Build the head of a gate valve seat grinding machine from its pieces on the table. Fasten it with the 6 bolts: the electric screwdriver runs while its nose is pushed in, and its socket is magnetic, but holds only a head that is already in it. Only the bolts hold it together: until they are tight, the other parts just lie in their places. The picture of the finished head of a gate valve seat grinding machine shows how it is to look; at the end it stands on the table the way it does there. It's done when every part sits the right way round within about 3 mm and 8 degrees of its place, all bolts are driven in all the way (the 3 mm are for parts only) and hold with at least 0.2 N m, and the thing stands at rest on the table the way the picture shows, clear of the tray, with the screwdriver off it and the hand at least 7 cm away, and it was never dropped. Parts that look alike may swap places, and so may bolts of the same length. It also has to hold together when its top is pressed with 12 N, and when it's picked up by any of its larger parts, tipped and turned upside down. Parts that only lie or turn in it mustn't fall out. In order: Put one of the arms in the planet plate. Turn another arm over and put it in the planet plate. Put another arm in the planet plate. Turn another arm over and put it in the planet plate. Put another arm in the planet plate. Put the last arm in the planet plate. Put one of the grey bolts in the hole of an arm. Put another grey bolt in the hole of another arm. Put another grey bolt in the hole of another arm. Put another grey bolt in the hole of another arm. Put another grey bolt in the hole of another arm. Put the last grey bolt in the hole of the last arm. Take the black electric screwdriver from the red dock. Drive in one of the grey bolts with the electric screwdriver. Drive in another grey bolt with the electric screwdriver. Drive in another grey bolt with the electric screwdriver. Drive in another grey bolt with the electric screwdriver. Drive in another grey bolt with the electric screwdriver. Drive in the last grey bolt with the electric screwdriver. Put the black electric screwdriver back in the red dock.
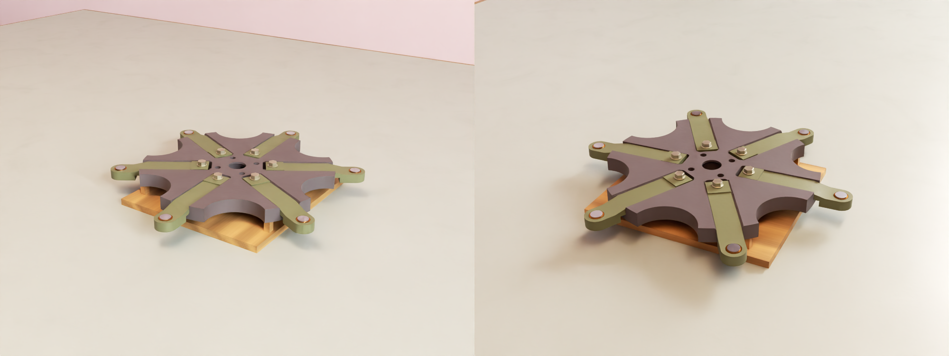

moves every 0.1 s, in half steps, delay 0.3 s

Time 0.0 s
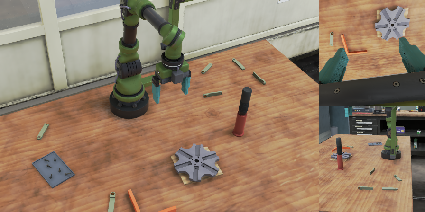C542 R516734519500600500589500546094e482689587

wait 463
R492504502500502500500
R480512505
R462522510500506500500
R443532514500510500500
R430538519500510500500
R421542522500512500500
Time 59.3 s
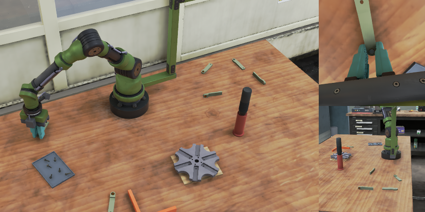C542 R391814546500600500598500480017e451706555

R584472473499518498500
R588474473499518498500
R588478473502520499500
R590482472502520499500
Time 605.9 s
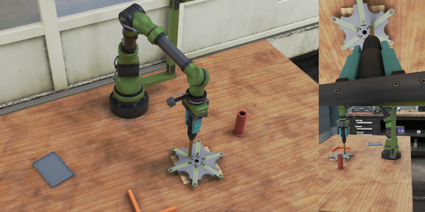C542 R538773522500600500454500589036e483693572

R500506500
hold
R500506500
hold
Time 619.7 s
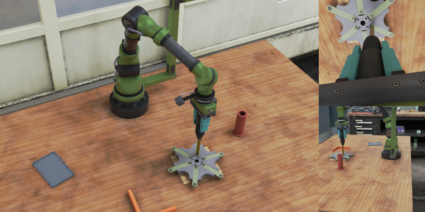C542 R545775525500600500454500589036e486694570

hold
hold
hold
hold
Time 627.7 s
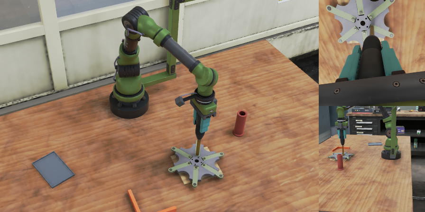C542 R545775525500600499454500589036e486694570

R516454512
R528460525
R545460539
R560460549
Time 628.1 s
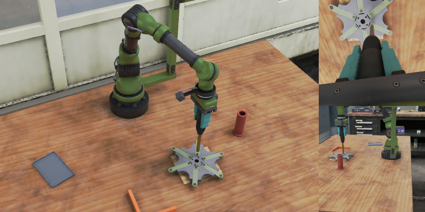C542 R546767526500600500454500589036e486693572

R569458555
R571458559
R572456560
R569458560
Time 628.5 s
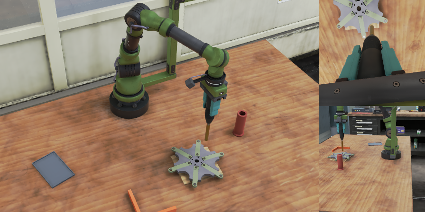C542 R556759535500600500454500589036e490694573

R566464554
R560470549
R552480542
R548488539
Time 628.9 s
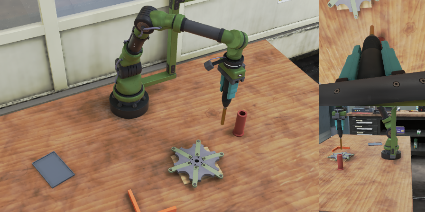C542 R571750548500600499454500589036e499697572

R545494539
R542498538
R535506528
R524514518
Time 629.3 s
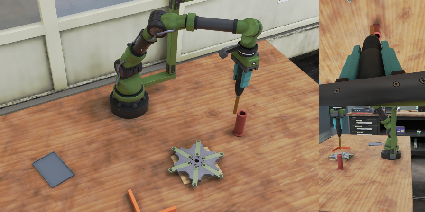C542 R583746557500600500454500589036e509700572

R511522507
R504528502
R500530500
R500530500e493502488
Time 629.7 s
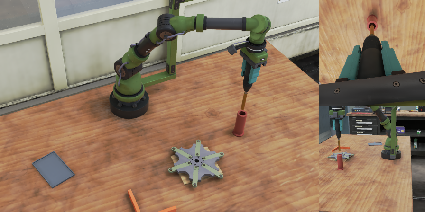C542 R589750563500600500454500589036e513703573

R499534498
R499540498
R498546501
R499552503
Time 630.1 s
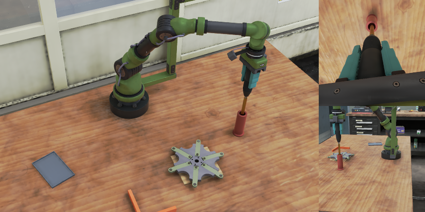C542 R590756562500600499454501589036e512703571

R498552501
R500550500
R500542500
R500532500
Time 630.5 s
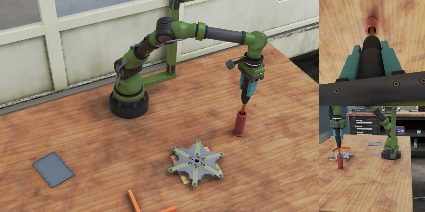C542 R589767563500600500454500589036e512704569

R499524498
R500520500
R500516500
R500512500
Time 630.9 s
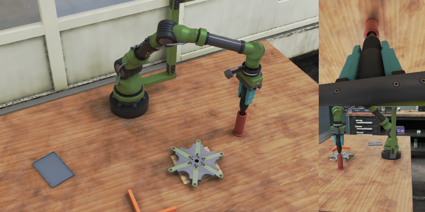C542 R589776562500600500454500589036e513705567

R500506500
hold
hold
hold
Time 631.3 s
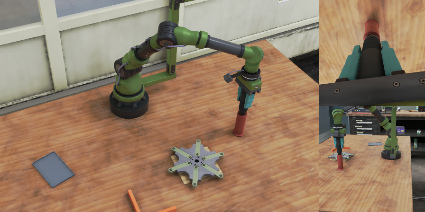C542 R589779562500600500454500589036e513706566

hold
hold
hold
hold
R500500500500500500522
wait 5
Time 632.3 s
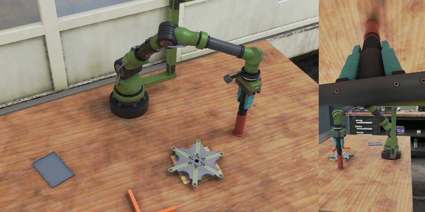C542 R589780562500600499454501589041e513706566

R500494500
R500482500
R500468500
R500460500
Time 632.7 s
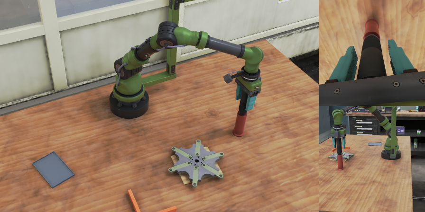C542 R589779563500600500454501589058e513706566

R500458500
R500458500
R500458500
R500458500
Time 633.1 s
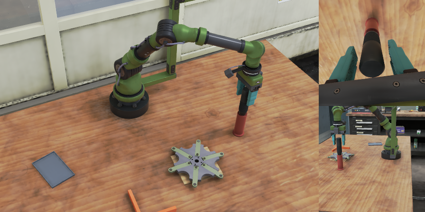C542 R589770563500600499454501589058e512704568

R500456500
R502456499
R502460499
R500468500
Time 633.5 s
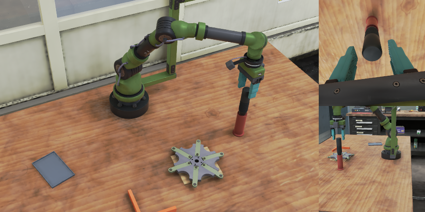C542 R589762563500600500454500589058e512703570

R500478500
hold
R500498500
hold
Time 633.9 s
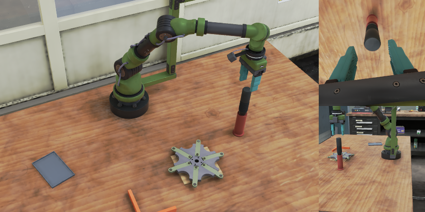C542 R590754562500600500454500589058e513703572

hold
hold
hold
hold
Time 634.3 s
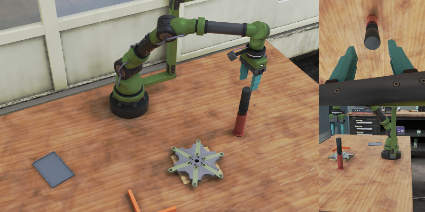C542 R590754562500600500454501589058e513703572

hold
hold
hold
hold
